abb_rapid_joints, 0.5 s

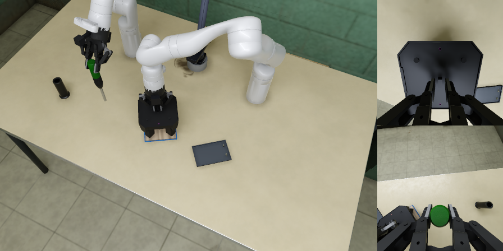R joints 7 -5 -21 112 22 47 133, 449 -211 1107, 53 -5 -85, -12 -99 -1, 31. L joints 10 44 -58 94 41 66 70, 397 3 915, 0 0 -100, -52 86 0, 20. Camera 1017 433 1987, -47 -22 -85, -43 90 1
T_ROB_R: MoveAbsJ [6.9,-4.8,-21.4,112.3,21.8,46.9,133.1], vmax, fine, tool0;
T_ROB_R: g_MoveTo 30.6;
T_ROB_L: MoveAbsJ [10.1,44.5,-58.4,93.8,40.9,65.8,69.6], vmax, fine, tool0;
T_ROB_L: g_MoveTo 20.1;

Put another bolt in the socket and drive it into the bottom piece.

T_ROB_R: MoveAbsJ [6.9,-4.9,-21.4,112.2,21.7,47.0,133.1], vmax, fine, tool0;
T_ROB_R: g_MoveTo 0.0;
T_ROB_L: MoveAbsJ [1.2,38.6,-62.7,95.6,36.5,69.0,75.7], vmax, fine, tool0;
T_ROB_L: g_MoveTo 17.0;
